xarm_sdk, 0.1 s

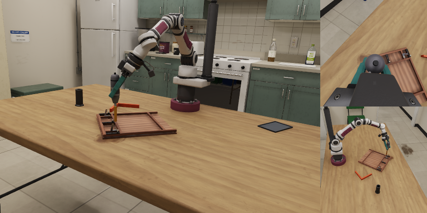R 573 -35 175, 28 -45 -85, -86 -51 -1, 35. Camera 1334 661 406, -82 -51 -26, -54 84 5
arm.set_servo_cartesian([572.7, -34.7, 174.6, -179.4, -31.9, -59.5])
arm.set_gripper_position(374)

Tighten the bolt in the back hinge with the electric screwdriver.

arm.set_servo_cartesian([573.3, -38.3, 170.6, -179.4, -31.1, -59.8])
arm.set_gripper_position(270)
